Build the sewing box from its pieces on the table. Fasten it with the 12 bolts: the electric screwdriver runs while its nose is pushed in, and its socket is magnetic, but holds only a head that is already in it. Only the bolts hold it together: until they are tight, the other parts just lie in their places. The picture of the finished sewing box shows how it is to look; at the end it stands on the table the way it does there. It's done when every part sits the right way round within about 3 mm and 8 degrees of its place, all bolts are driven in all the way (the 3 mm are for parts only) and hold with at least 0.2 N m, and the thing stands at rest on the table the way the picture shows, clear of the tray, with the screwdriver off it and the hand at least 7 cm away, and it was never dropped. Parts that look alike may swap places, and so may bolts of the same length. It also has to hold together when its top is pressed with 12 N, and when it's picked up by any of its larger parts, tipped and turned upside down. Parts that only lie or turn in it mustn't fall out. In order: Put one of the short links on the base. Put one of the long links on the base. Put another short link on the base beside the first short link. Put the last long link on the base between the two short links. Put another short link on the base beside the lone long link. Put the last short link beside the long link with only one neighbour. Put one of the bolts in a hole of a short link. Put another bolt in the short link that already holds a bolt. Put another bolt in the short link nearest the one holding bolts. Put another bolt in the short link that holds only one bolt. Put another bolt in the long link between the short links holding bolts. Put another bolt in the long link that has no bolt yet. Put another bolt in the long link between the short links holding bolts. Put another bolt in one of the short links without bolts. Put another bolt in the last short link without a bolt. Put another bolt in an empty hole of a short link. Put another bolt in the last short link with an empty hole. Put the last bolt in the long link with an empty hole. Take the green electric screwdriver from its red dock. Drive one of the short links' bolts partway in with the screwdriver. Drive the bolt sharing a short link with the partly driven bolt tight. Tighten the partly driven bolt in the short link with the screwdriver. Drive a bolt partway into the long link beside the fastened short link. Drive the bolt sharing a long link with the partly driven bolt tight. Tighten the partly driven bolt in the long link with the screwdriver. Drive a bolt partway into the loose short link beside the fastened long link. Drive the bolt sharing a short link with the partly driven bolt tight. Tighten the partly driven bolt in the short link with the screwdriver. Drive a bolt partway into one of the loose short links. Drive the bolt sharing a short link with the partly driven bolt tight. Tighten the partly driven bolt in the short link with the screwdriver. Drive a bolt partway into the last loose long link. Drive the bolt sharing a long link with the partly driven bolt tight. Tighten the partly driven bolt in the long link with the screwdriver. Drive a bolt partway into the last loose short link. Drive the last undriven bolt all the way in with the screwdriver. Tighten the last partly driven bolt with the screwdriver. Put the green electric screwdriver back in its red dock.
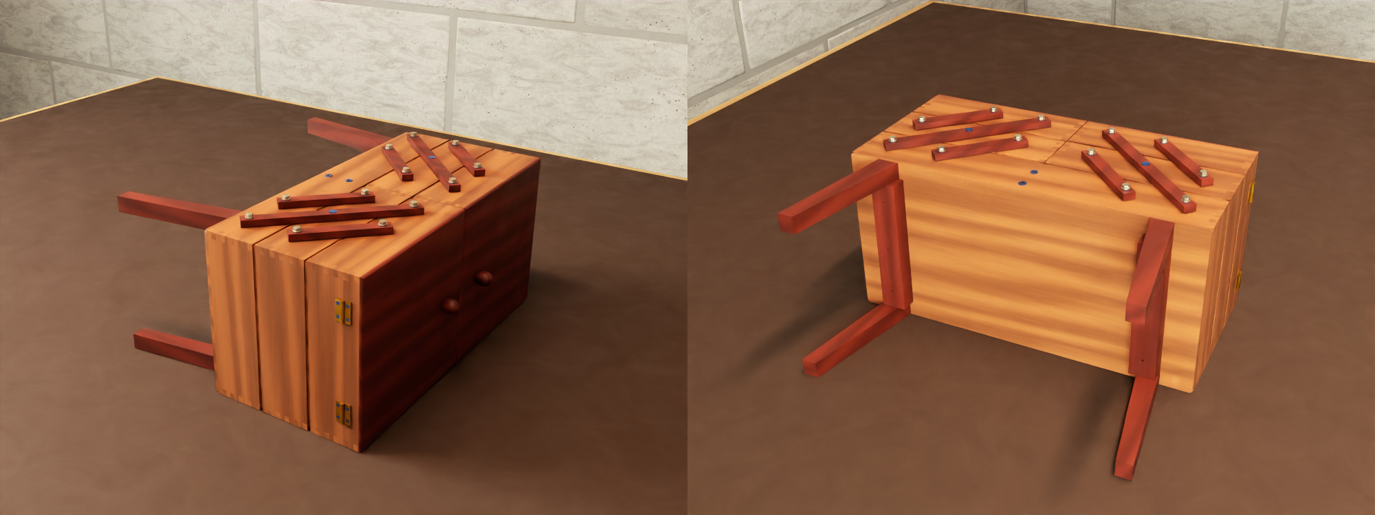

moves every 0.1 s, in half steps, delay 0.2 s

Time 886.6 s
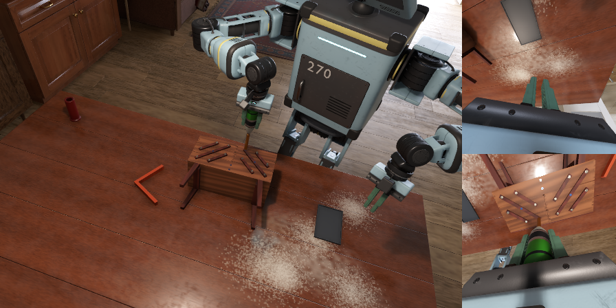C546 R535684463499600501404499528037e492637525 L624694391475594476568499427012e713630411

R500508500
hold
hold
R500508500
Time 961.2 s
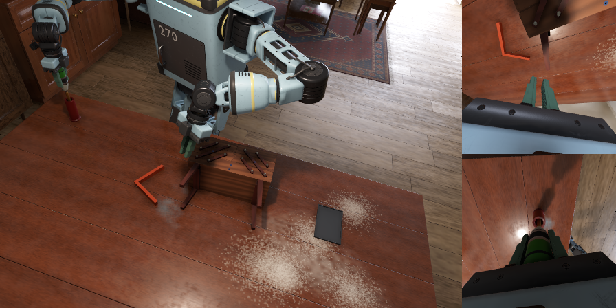C546 R349709532501600501512499599037e345644608 L482694432475594476568499427012e572630453

R500528500
R499520502
R500514500
R500512500
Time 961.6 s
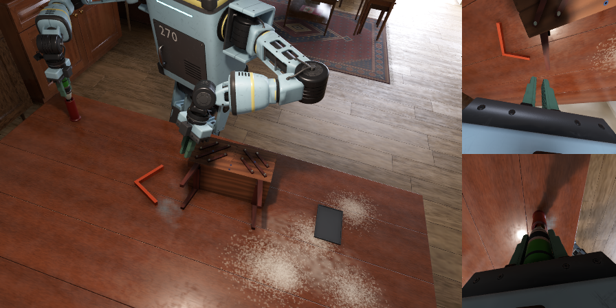C546 R349719532501600501511499599037e345648607 L482694432475594476568499427012e572630453

R500508500
R500504500
hold
hold
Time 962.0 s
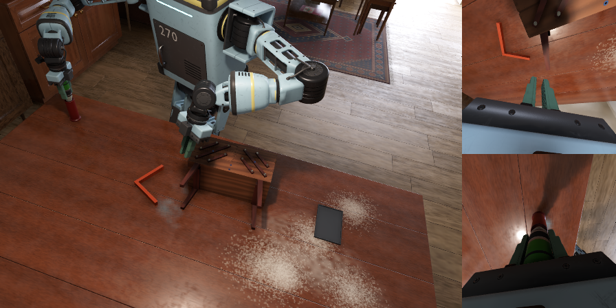C546 R349722532501600501512499599037e345649607 L482694432475594476568499427012e572630453

hold
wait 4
R501500498500500500525
Re498494499
hold
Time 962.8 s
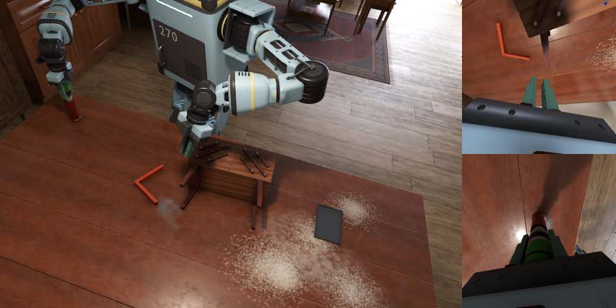C546 R349722532501600501512499599037e345649607 L482694432475594476568499427012e572630453

hold
R499494502
R500480500
R501458498
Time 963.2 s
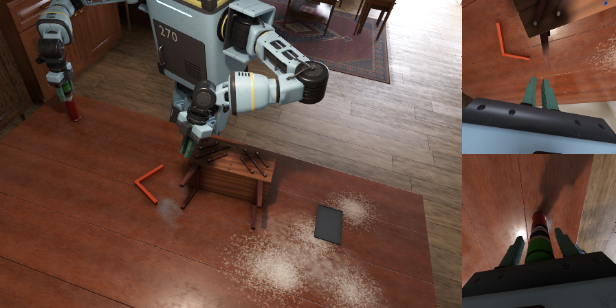C546 R349722532501600501512499599062e345649606 L482694432475594476568499427012e572630453

R501432498
R498416499
R497412501
R498424499500500500500
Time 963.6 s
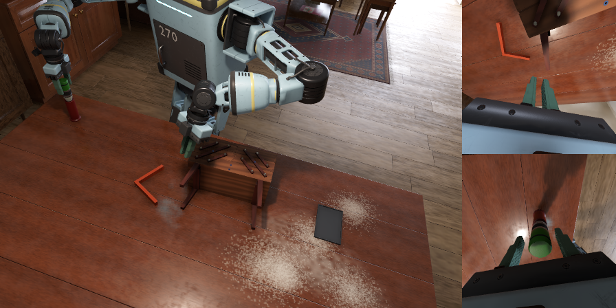C546 R349711532500600501512499599062e345646607 L482694432475594476568499427012e572630453

R500442500
R500464500
R500484500
hold
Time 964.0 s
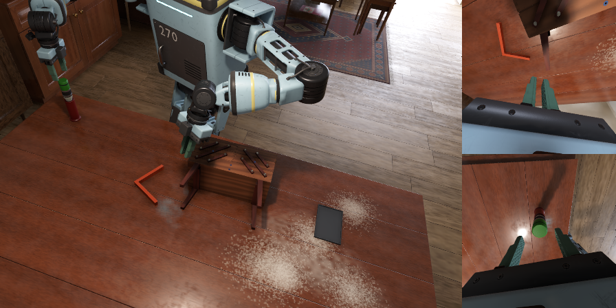C546 R348696532500600500512500599062e344640609 L482694432475594476568499427012e572630453

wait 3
L500496500
L500488500
L500480500
L500470500
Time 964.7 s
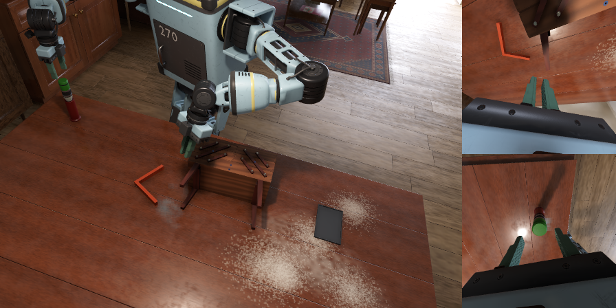C546 R348695532500600501512499599062e344640609 L482693432475594476568499427012e572630453

L502464501
L502468501
L501478498
L499490497
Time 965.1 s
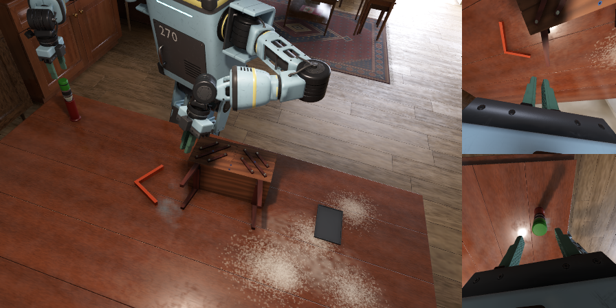C546 R348695532500600501512499599062e344640609 L482687432475594476568499427012e572628454

hold
hold
hold
hold
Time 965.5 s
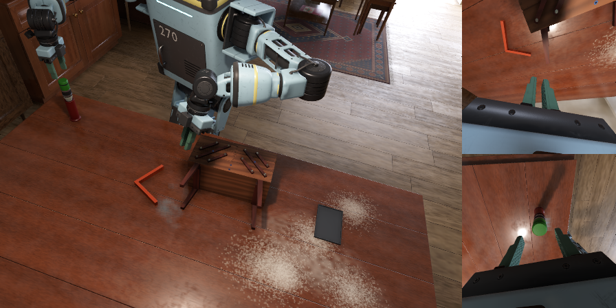C546 R348695532500600501512499599062e344640609 L482684432475594476568499427012e572628454

hold
hold
hold
hold
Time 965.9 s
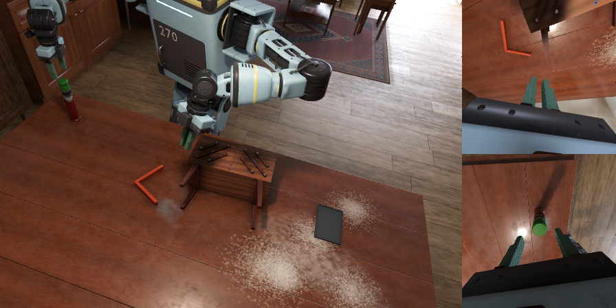C546 R348695532500600501512499599062e344640609 L482684432475594476568499427012e572628454

hold
hold
hold
hold
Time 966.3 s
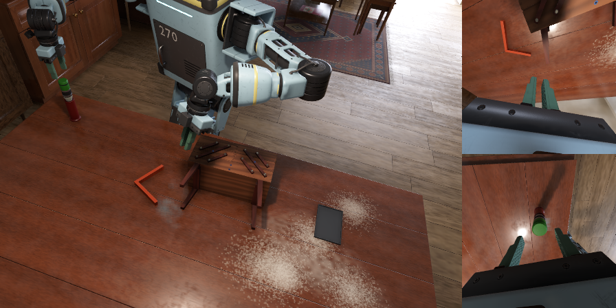C546 R348695532500600501512499599062e344640609 L482684432475594476568499427012e572628454

done
